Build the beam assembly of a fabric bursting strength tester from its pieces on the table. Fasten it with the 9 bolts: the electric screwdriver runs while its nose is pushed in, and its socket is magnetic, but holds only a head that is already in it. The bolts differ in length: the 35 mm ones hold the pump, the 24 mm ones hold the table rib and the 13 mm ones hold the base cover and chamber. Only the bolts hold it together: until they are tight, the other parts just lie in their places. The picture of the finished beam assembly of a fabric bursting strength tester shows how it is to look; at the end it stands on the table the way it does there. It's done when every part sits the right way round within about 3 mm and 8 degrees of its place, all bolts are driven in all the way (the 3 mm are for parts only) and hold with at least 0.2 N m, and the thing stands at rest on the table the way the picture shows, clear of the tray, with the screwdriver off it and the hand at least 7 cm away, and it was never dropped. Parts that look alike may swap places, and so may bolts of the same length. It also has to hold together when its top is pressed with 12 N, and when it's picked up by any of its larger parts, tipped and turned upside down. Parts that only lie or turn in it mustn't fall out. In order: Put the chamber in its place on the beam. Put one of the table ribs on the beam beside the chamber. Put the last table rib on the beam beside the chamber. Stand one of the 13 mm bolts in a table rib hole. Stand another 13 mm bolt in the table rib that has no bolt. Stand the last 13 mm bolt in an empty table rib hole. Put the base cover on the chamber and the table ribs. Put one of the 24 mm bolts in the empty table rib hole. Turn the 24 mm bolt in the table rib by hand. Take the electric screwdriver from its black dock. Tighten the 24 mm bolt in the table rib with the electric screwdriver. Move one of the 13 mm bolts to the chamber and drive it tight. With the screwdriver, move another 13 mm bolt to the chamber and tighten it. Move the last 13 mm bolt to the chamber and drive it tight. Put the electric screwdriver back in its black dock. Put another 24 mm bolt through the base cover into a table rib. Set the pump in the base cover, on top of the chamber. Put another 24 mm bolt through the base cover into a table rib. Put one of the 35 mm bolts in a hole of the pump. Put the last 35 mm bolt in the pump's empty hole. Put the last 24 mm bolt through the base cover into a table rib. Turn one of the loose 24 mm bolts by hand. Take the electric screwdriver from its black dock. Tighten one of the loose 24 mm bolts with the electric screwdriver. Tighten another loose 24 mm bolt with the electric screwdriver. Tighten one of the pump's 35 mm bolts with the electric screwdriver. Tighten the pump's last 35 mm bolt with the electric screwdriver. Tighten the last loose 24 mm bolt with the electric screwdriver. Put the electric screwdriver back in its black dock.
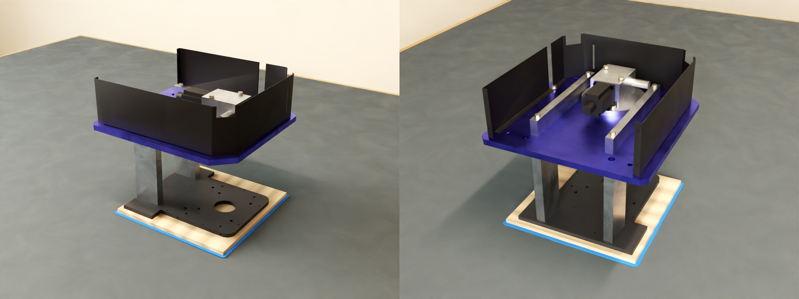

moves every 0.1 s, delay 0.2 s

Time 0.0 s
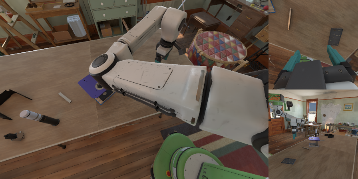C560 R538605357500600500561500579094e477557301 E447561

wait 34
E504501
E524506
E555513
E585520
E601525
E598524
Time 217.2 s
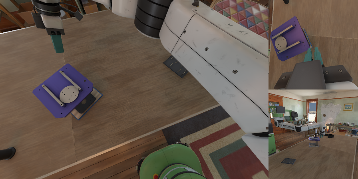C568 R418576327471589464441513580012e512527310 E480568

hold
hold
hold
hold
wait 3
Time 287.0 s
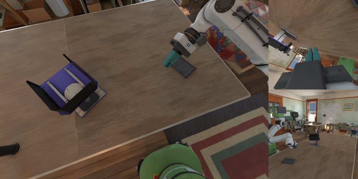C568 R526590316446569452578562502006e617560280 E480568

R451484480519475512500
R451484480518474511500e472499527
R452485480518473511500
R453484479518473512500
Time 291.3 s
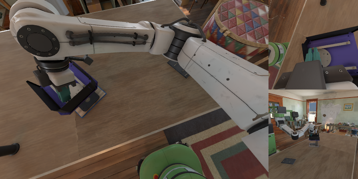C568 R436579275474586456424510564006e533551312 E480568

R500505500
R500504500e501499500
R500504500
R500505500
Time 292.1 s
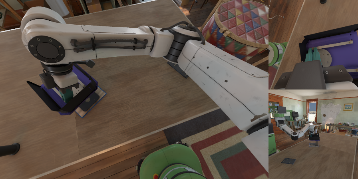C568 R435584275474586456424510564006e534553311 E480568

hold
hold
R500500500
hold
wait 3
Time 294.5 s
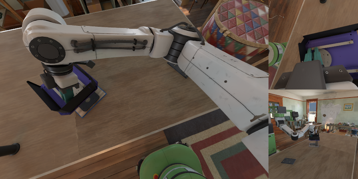C568 R435584275474586456424510564011e534554311 E480568

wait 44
R501496499
R501491500
R500483500501498500500
R498477500503495501500
R498482499509487502500
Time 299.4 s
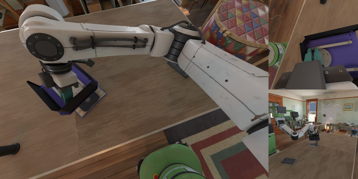C568 R435579275475587457422509562011e533551312 E480568

R499493499516478503500
R498499498519473503500
R498501498519471502500e480476500
R499502498518470500500
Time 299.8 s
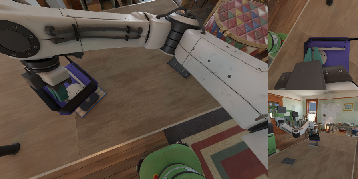C568 R435576274483594471406494534011e526543313 E480568

R499502499518470498500
R499502499516470497500
R500501498514471496500
R500502499511477496500
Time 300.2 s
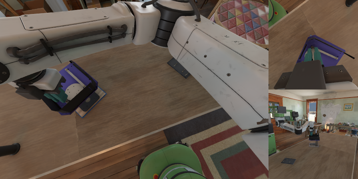C568 R434577274494599488400493494011e517534311 E480568

R499504499508484497500
R499507500504491498500
R500507499502497499500
R501506500
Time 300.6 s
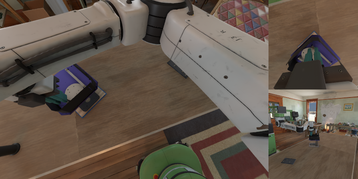C568 R434579274500600499405500467011e512531309 E480568

R500504500e501499501
R500502500
hold
hold
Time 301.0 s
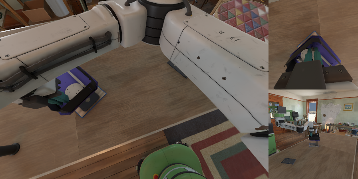C568 R434581274500600500405500467011e512531309 E480568

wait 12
R500500500500499500504
R500500500500495500500
R500501500500490500500
R500501500500481500500
R500502500500473500500
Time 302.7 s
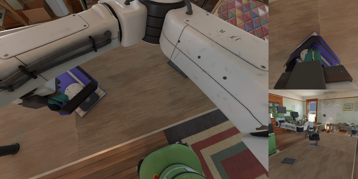C568 R434581274500600500407500463011e512531309 E480568

R500502500500466500500
R500502499500461500500e500495501
R500502499500458500500
R500502499500460500500
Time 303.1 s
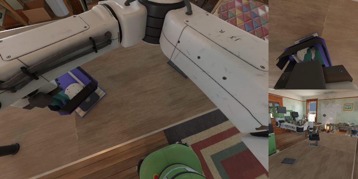C568 R434582274500600500431500427015e512530310 E480568

R500501500500465500500
R500501500500472500500
R500501500500481500500e500496500
R501501500500488500500
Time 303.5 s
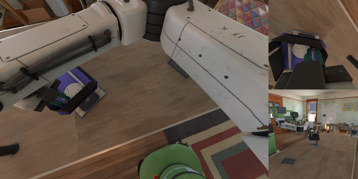C568 R434582274500600500484500401015e512529310 E480568

hold
hold
hold
hold
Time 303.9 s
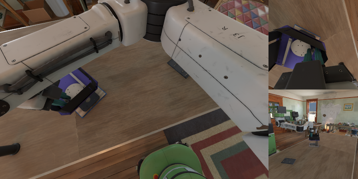C568 R434584274500600500495500400015e512529310 E480568

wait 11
R500500499500500500495
hold
hold
hold
R500499500500500500497
hold
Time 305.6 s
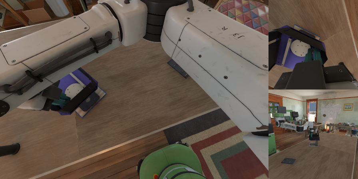C568 R434584274500600500495500400010e512529310 E480568

R500500500500500500497
R500500500
hold
R500500501500500500504
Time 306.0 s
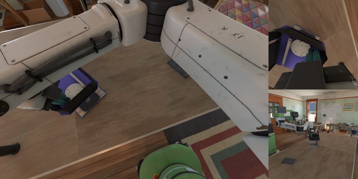C568 R434584274500600500495500400006e512529310 E480568

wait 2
R499501500500500500500
hold
R499501499
R500501498
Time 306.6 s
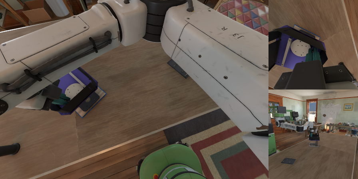C568 R434584274501600500495500400006e512529310 E480568

hold
R501500499
R502500500
R501501501
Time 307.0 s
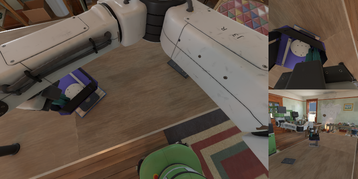C568 R434584273500600500495500400006e512529310 E480568

R500501502
R500501502
R499501502
hold
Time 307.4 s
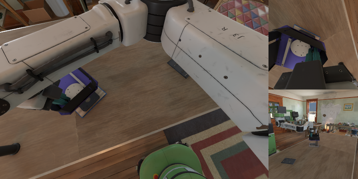C568 R434584274500600500495500400006e512530310 E480568

R498500500
R498500498
R498500497
R499500498
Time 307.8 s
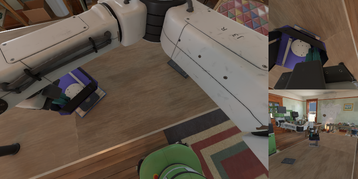C568 R434584274501600500495500400006e511529309 E480568

R500500500500501501500
R500500501500519501500
R500500501500542500500e500504500
R500500500500554500500
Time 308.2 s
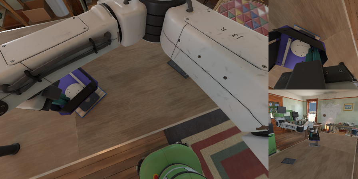C568 R434584274500600500475500403006e512530310 E480568

R500499500500557500500
R500499500500558500500e500505499
R500500500500558500500
R500500500501558500500
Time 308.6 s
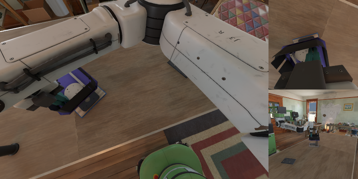C568 R434583273500600499416500445006e512532309 E480568

R500500499501558500500e500506499
R500500499500557500500
R500500500500557500500
R500501500500558500500e501498500
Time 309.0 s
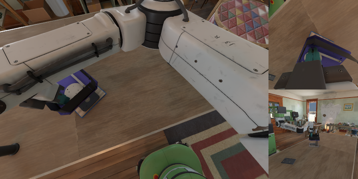C568 R434583273500600500404500527006e512535309 E480568

R500500500500558500500e501489502
R500500499500558501500
R500500499500558501500e500504500
R500500499500557500500
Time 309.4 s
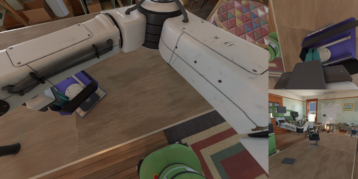C568 R434584273500600500458500591006e512535309 E480568

R500500500499557500500
R499500500500558501500e501495501
R499500500500558501500e501488503
R499500500500558501500
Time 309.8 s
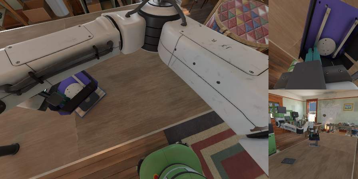C568 R434584273500600500541500591006e512535309 E480568

R499500500500558501500e500506499
R499500500500558501500
R499500500500556501514
R499500500500538500508e499505498
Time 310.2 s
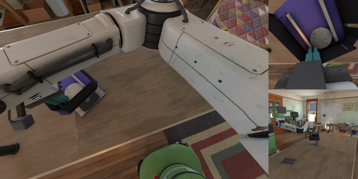C568 R433583274500600500596500529006e512536309 E480568

R499500500500516500500
hold
R500500500
hold
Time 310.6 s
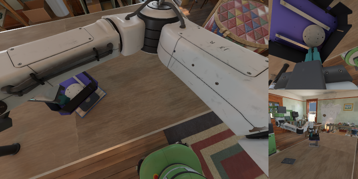C568 R433584274500600500600500494016e511538308 E480568

hold
hold
hold
hold
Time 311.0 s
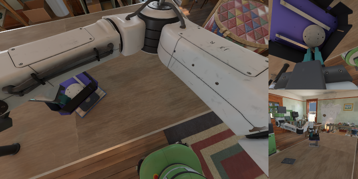C568 R433584274500600500600500495014e512538308 E480568

hold
hold
R500500500501496500500
R500499499500476500500
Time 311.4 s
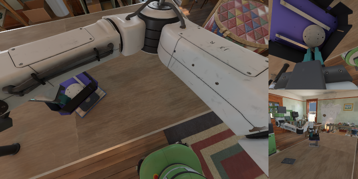C568 R433584274500600500600500495014e512538308 E480568

R500498499500455500500e500492502
R500498500500445500500
R500499500500443500500
R500500500500442500500e501492502
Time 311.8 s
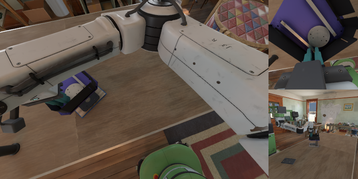C568 R433583274500600500588500548014e512535309 E480568

R500500501500442500500
R500499500500442500500
R501500499500442499500e500492501
R501500499500442499500
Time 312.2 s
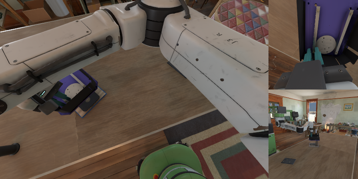C568 R433583273499600500521500598014e512532309 E480568

R500500500500443500500
R500500500500443500500e501494501
R500499500500442500500
R500499500500442500500
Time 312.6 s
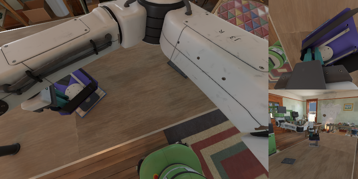C568 R434584273500600500440500580014e512530309 E480568

R501500500500442500500e500495501
R501500500500442500500
R500500500500442500500e500494501
R500499500500443500500
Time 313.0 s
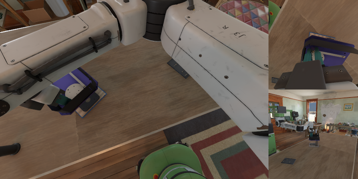C568 R434584273500600500400500496014e512528310 E480568

R501499500500443500500
R501499500500442500500e500495501
R500500500500442500500
R500499500500442499500e500495500
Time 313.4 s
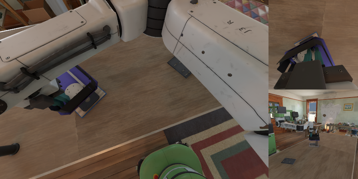C568 R434581274500600500437500422014e512523310 E480568

R500498501500446500495
R501501501500466500500
R501502500
R500499499500498500500
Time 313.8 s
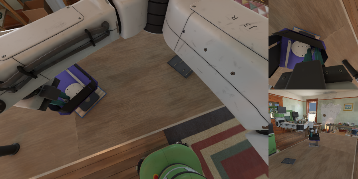C568 R434583274500600500493500400013e512524310 E480568

R500499499500500500497
R500499500
R500500500500504500500
R500500500500524500500e500499500
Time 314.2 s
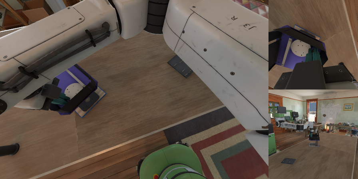C568 R434583274500600500495500400006e512524310 E480568

R500501499500545500500
R500501500500555500500
R500501500500558500500e501504500
R500501500500558500500
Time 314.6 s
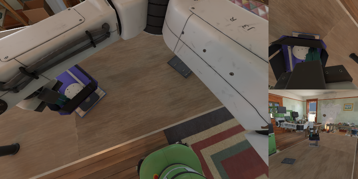C568 R434583274501600500435500424006e512525310 E480568

R499501500500558500500e500504500
R499501500500558500500
R500501500501558500500
R500501500501558500500e501504499
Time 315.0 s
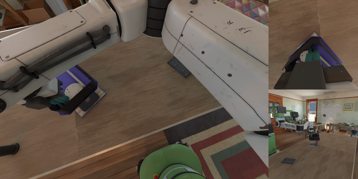C568 R434582273500600499401500489006e512526310 E480568

R500501500500558500500
R501500500500557500500e501504500
R501500500500557500500
R501500499500558500500e501505500
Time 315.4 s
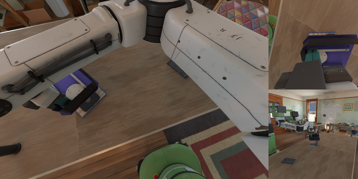C568 R434584273500600500434500575006e512529310 E480568

R500500499500558500500
R500500499500558500500
R500500500500558500500e500506499
R500500500500557500500
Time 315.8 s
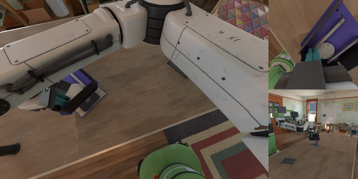C568 R434584273500600500504500600006e512533309 E480568

R500500499500557500500e500506499
R500500499500558500500
R500500499500558500500e500507499
R499500500500558501500
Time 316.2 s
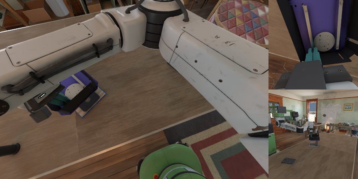C568 R434584274500600500584500554006e512535309 E480568

R499500500500554501500e500494501
R499498499500534500500e500486503
R499497499500513500500
R499496499
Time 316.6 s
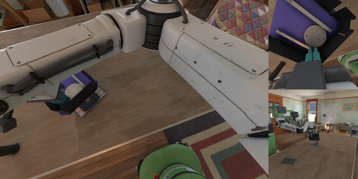C568 R434583274501600500600499497006e512533309 E480568

hold
hold
hold
hold
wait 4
